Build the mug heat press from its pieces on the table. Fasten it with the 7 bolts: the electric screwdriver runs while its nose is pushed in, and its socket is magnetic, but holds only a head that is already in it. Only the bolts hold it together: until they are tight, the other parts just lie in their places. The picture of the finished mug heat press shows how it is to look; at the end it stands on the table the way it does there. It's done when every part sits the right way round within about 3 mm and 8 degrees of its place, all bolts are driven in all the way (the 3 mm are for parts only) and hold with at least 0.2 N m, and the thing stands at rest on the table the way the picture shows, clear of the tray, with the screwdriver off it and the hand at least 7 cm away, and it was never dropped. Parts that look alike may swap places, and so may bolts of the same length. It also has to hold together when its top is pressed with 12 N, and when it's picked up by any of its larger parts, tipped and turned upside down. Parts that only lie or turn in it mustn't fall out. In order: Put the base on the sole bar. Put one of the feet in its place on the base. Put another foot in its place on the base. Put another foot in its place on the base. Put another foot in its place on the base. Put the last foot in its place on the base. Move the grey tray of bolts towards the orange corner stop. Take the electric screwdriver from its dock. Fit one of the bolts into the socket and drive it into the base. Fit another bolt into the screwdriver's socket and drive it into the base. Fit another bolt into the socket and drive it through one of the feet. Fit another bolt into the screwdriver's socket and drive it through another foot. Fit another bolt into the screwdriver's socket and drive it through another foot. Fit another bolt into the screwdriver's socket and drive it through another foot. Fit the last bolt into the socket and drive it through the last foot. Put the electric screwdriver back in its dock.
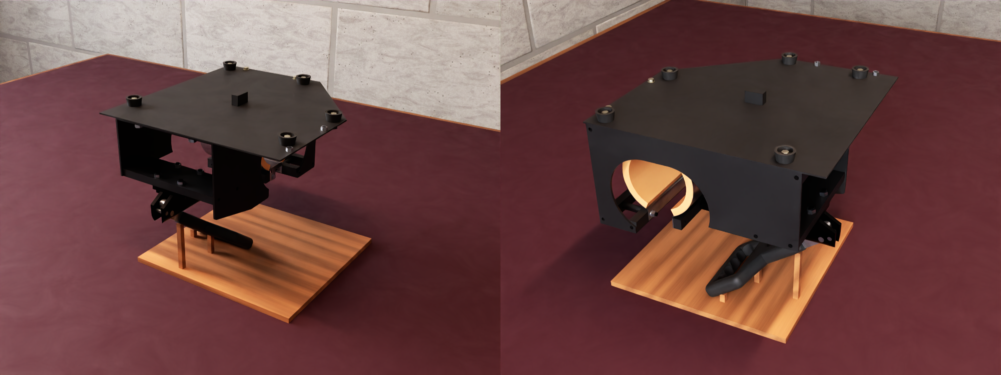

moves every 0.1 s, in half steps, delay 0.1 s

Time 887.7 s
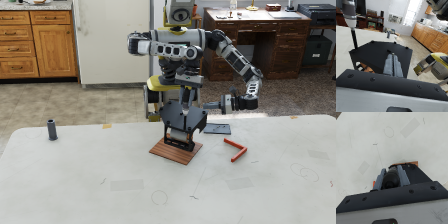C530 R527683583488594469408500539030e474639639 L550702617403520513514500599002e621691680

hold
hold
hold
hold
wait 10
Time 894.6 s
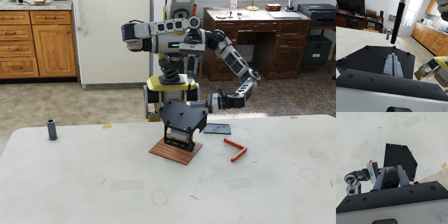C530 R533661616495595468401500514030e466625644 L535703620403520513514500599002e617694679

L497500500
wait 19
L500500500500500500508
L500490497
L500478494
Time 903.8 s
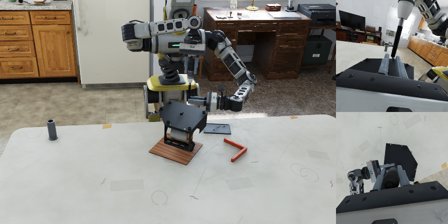C530 R533661616495595468401500514030e466625644 L532695619401500514514501599017e613697678

R500498500 L517500499
R500500494 L537498500503500497500
R498502487500502500500 L553500508502500491500
R498508472500506500500 L563504534507500477500
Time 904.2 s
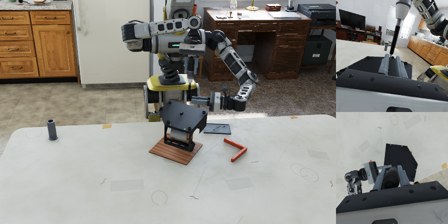C530 R533661615495595468401500514030e466625644 L538695619401501514514499599017e615696679

R497514453500510500500 L562510566512498461500
R497522432500516500500 L563510590514496449500
R499528418500520500500 L565510599516494443500
R498528415500520500500 L565520599518492439500
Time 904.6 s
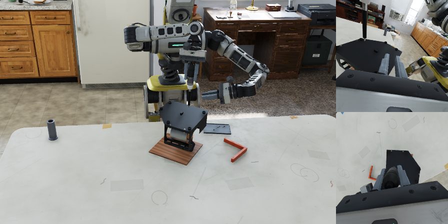C530 R532665603492595469403500524030e468628642 L551696634405530513509487599017e631688690

R499526421499518502500 L566534595516488435500
R499526433497514500500 L567560585515484429500
R500526450498512499500 L564584573515482426500
R500524463498508499500 L551602551512480427500
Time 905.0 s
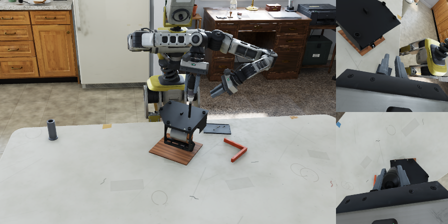C530 R532671588488595470407500536030e477632641 L565706653430570510489476596017e644674706

R499520476500506500500 L538610532508478431495
R500512487 L527610518503476437500e487512468
L521610510501478443500
L515602504500480450500
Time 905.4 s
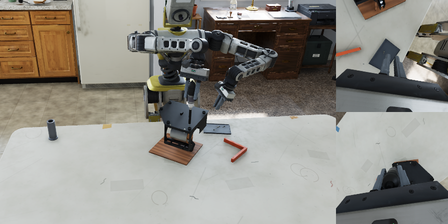C530 R532675583487595471408500539030e482636641 L573730659470595506462482591012e644674706

L513594503498482456500
L512584502496486465500
L507572501495488475500
L503554500497492485500
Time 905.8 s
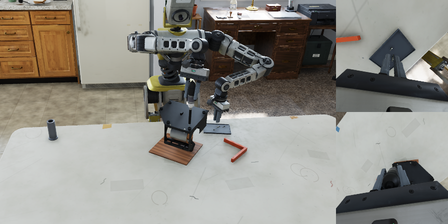C530 R532675583487595470408500539030e482636641 L576750660498600503448497586012e638682697

L501538498
L501520498500500497500
hold
hold
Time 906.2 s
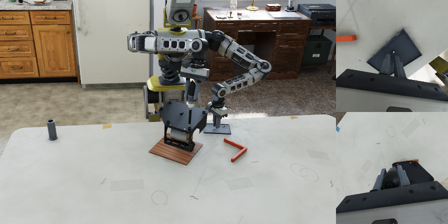C530 R532675583487595470408500539030e482636641 L576756660503600502446500584012e635686695

hold
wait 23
R499502502 L500504500
R502510501 L501514498500498500500
R502516501 L501522498
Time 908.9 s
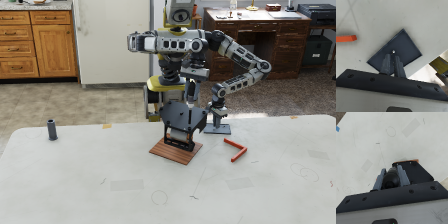C530 R532675583487595470408500539030e481636641 L576757660503600502446500584012e635686695

R501514498 L500522500
R500510497 L500516500
R500510497 L499510502
R501508498
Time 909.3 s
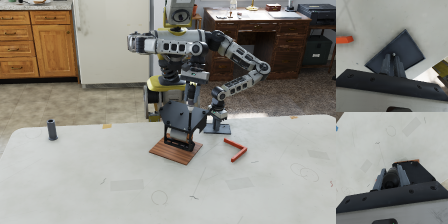C530 R532678583487595470408500539030e481638641 L576761659503600502445500584012e634688695

L500502500
R500500500
hold
hold
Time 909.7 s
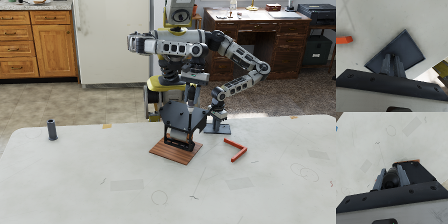C530 R532679583487595470408500539030e481638641 L576761659503600502446500584012e634688695

L500502500500498500488
hold
hold
hold
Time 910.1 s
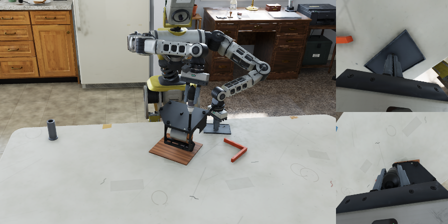C530 R532680582487595470408500539030e481638641 L576761659503600502445500583002e634688695

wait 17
R500500500
R498504499
R498506499
R500506500
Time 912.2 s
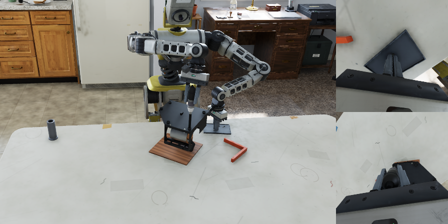C530 R532680582488595470408500539030e481638641 L576761659503600502445500583002e634688695

hold
R502506501
hold
R503506503
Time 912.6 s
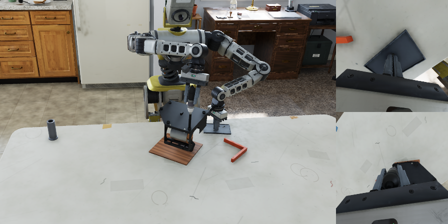C530 R532680583487595470408500539030e481638640 L576761659503600502445500583002e634688695

R502506504
R503504505
R502504504
hold
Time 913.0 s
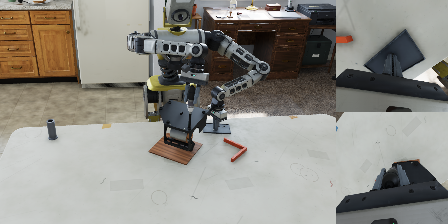C530 R532680583487594470408500539030e481638640 L576761659503600502445500583002e634688695

hold
R503506503
hold
hold
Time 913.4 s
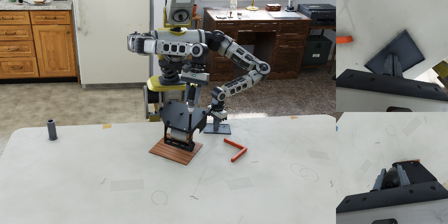C530 R533680583487594470408500539030e481638640 L576761659503600502445500583002e634688695

hold
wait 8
R499504502
R497504500
R496504499
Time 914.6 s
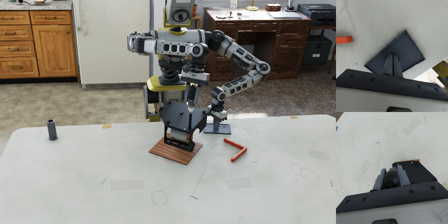C530 R533680584487594470408500539030e481638640 L576761659503600502445500583002e634688695

R496506499
R497506497
R495508496
hold
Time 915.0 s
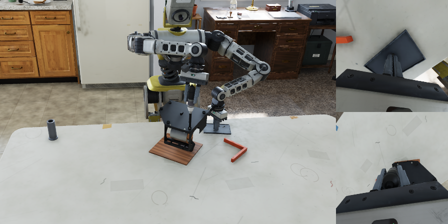C530 R532680583488595470408501539030e480638640 L576761659503600502445500583002e634688695

R498504496
R501504496
hold
R501502498
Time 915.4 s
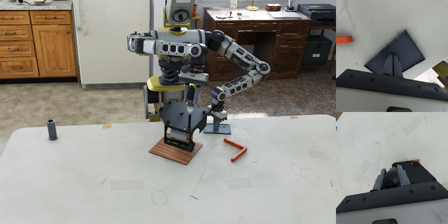C530 R532680583488595471408500539030e480638640 L576761659503600502445500583002e634688695

hold
R500502500
R502502501
R503502503
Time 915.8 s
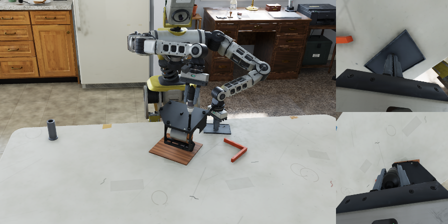C530 R532680583488595470408500539030e481638640 L576761659503600502445500583002e634688695

R503504503
R502504504
hold
R500504500
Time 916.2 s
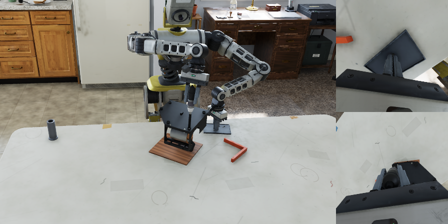C530 R532680583487594469408500539030e480638640 L576761659503600502445500583002e634688695

hold
R500504497
R500504497
hold
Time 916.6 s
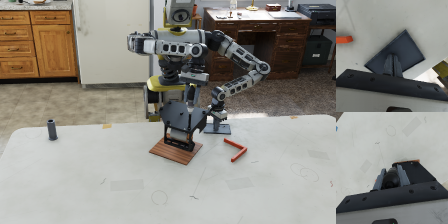C530 R532680583487595470408500539030e480638640 L576761659503600502445500583002e634688695

R500504497
R498504496
R497504495
hold
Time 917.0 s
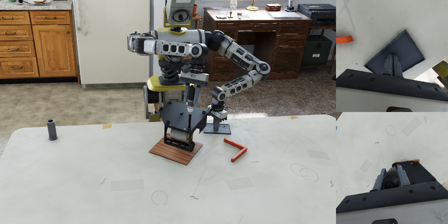C530 R532680583488595471408500539030e481638640 L576761659503600502445500583002e634688695

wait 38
R498502496
hold
R497502495
hold
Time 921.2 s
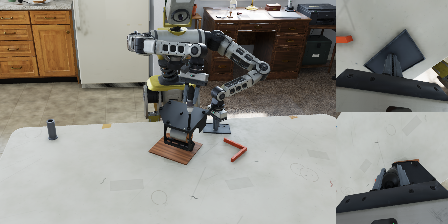C530 R532680582488595471408500539030e481639640 L576761659503600502445500583002e634688695

R497502495
hold
R498502496
hold
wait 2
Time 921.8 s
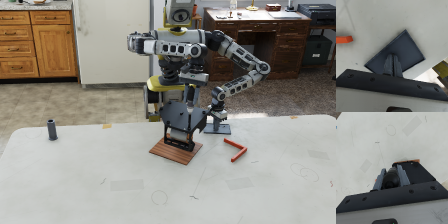C530 R531680582488595471408500539030e481639640 L576761659503600502445500583002e634688695

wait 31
R498502496
hold
hold
hold
hold
hold
hold
hold
hold
hold
hold
hold
hold
hold
hold
hold
hold
hold
R500502497
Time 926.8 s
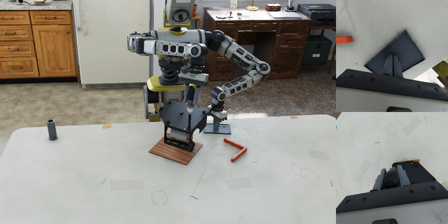C530 R532680582488595471408500539030e481639640 L576761659503600502445500583002e634688695

R500504500
R500504503
R500502503
R502502501
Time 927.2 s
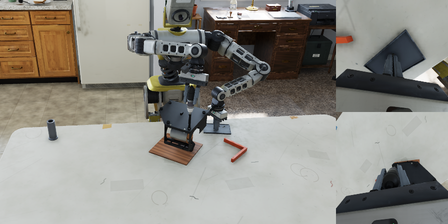C530 R532680583488595471408500539030e480639640 L576761659503600502445500583002e634688695

R503502503
R502504504
R502504504
hold
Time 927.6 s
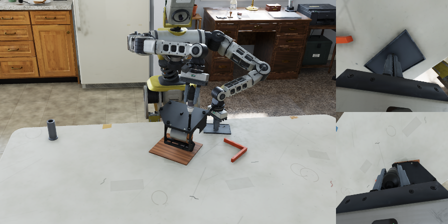C530 R532680583487594470408500539030e480638640 L576761659503600502445500583002e634688695

hold
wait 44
R500504500 L502492501
R500504497 L502478501502502501500
R500508497 L497460495501504508500
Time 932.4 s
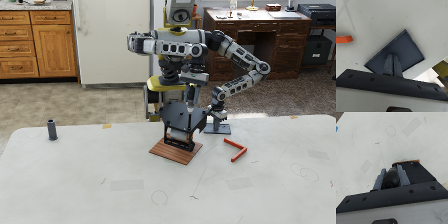C530 R532680583487594470408500539030e480638640 L576761660503600502445500583002e634688695

R498510499 L491448489501508517500
R498512499 L486432483502514528500
R500512497 L483418480502520538500
L481406479501522545500
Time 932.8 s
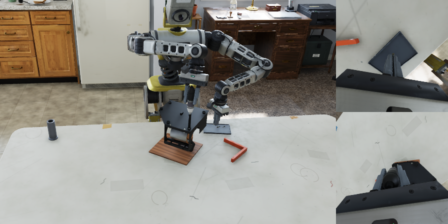C530 R532681583488595470408501539030e480639640 L574750658491600503451493587002e638683697

L478398479501524551500
L475392474499524554500e517468520
R500510497 L470392470495524556500
L467398459492524559500
